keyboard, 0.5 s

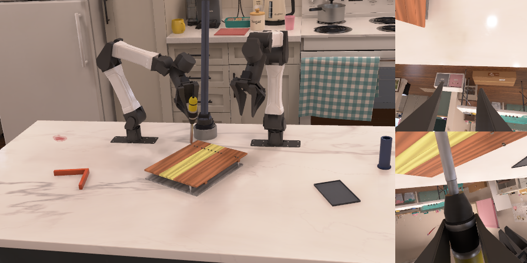R -62 694 1865, 33 47 -82, 93 -1 37, 32. L 130 616 1643, -33 77 -55, 85 0 -52, 40. Camera 1634, -2 38 93, 100 6 0

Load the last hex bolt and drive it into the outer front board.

R> a3 w2 x4
